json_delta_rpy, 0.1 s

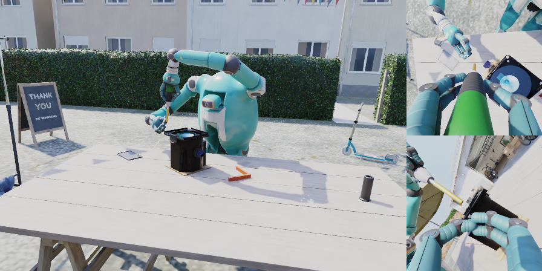R 401 -145 201, 33 94 4, 55 -16 -82, 0, tips 0 -5 128, 12 4 130, -12 4 129. L 430 -71 375, -7 -23 -97, -45 88 -18, 26, tips 0 22 144, 12 -22 146, -12 -21 146. Base. Camera 1506 1073 587, -74 -62 -26, -64 76 3

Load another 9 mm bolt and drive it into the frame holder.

{"right": {"position": {"x": 1.2, "y": 3.8, "z": -0.1}}, "left": {"position": {"x": 0.4, "y": 0.8, "z": 1.8}, "grip": 0.09}}
